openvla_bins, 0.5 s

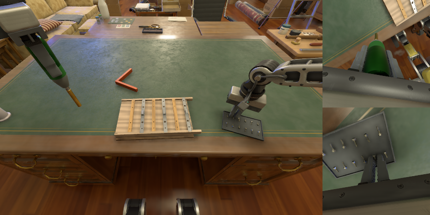R 299 31 551, -1 64 77, -90 -34 27, 7. L -257 -95 311, 1 64 77, 71 54 -46, 38. Base. Head 0 50. Camera 457, 0 -64 -77

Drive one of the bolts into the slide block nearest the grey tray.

129 128 128 128 128 128 0 128 128 128 128 128 128 0 128 128 128 128 128
